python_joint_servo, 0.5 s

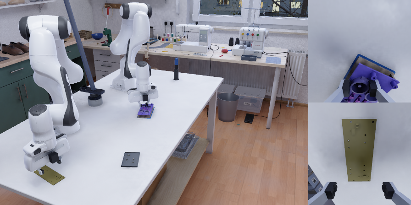R joints -49 17 -8 147 7 17 -51, 297 -733 823, 0 1 -100, 21 98 1, 78. L joints 27 21 14 148 -24 12 19, 356 52 795, 0 0 -100, 71 71 0, 31. Camera 1158 -1452 1587, -40 82 -42, 90 42 -2
right.servo_j([-0.852, 0.289, -0.133, 2.565, 0.131, 0.294, -0.893])
right.gripper.move(0.078)
left.servo_j([0.478, 0.364, 0.242, 2.590, -0.422, 0.210, 0.330])
left.gripper.move(0.031)

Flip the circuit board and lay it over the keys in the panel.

right.servo_j([-0.895, 0.409, -0.086, 2.542, 0.176, 0.195, -0.935])
right.gripper.move(0.070)
left.servo_j([0.472, 0.358, 0.250, 2.592, -0.418, 0.215, 0.323])
left.gripper.move(0.046)
